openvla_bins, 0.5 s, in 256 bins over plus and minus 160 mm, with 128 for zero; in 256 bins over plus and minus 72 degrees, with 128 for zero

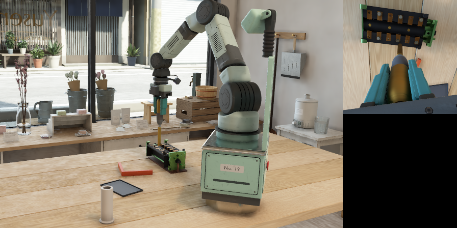R -49 -12 1942, -3 98 19, 70 16 -70, 30. Camera 623, 3 -98 -20

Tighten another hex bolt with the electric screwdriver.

126 128 130 128 130 128 54
